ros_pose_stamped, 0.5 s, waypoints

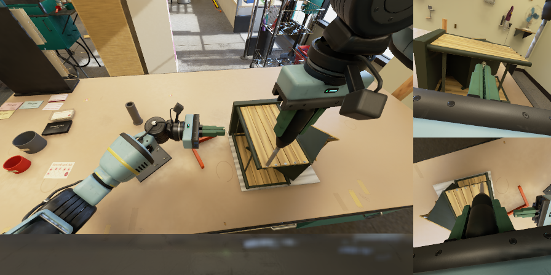R 384 -166 336, 2 0 -100, -11 99 0, 36. L 514 -49 174, -1 -100 0, -100 1 0, 2. Base. Head 0 52. Camera 176 0 573, 62 0 -79, 0 -100 0
right_pose: {position: {x: 0.3844, y: -0.1663, z: 0.3359}, orientation: {x: -0.054, y: 0.999, z: 0.000, w: 0.008}}
right_gripper: {position: 0.0358}
left_pose: {position: {x: 0.5140, y: -0.0487, z: 0.1736}, orientation: {x: 0.496, y: -0.504, z: 0.497, w: 0.503}}
left_gripper: {position: 0.0018}
base: {forward: 0.0000, left: 0.0000, turn_left: 0.000}
head: {pan: -0.001, tilt: 0.908}

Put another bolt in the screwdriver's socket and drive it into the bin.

right_pose: {position: {x: 0.3844, y: -0.1663, z: 0.3399}, orientation: {x: -0.055, y: 0.999, z: 0.001, w: 0.000}}
right_gripper: {position: 0.0259}
left_pose: {position: {x: 0.5135, y: -0.0488, z: 0.1739}, orientation: {x: 0.495, y: -0.507, z: 0.495, w: 0.503}}
left_gripper: {position: 0.0000}
base: {forward: -0.0001, left: 0.0005, turn_left: 0.000}
head: {pan: -0.004, tilt: 0.905}
